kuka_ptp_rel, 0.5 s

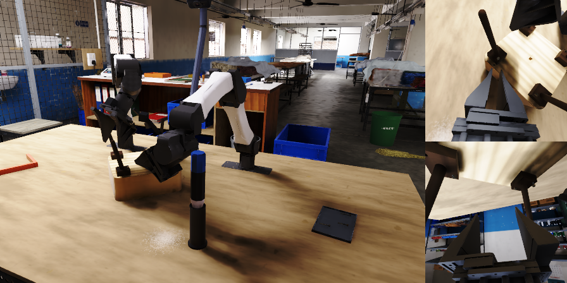R joints 43 24 68 64 123 48, 426 -46 926, 61 -18 -77, 21 98 -6, 74. L joints 7 34 78 63 38 92, 467 86 900, -5 -78 -62, -99 10 -4, 16. Camera 1135 604 1220, -88 -37 -30, -39 92 2

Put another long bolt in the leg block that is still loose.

L: PTP_REL {A1 -10.53, A2 -7.98, A3 -0.27, A4 5.90, A5 10.32, A6 -9.67}
